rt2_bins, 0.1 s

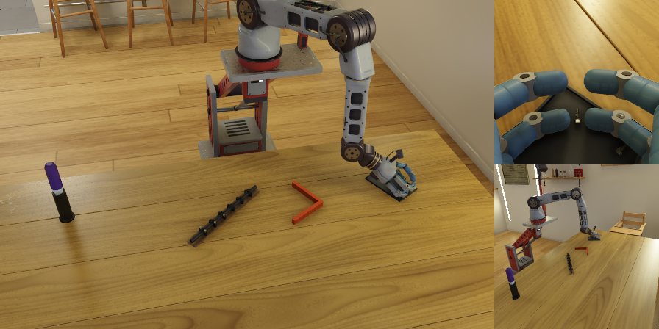R 757 395 22, 37 77 -52, 90 -43 1, 11, tips 18 -14 131, 18 14 130, -18 14 130, -18 -14 130. Base. Camera 1802 -410 1125, -74 17 -64, 22 98 1

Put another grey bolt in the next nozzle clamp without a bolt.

0 128 128 128 126 130 128 233 128 128 128 128 128 128 128 128 128 128 128 128 128 128 128
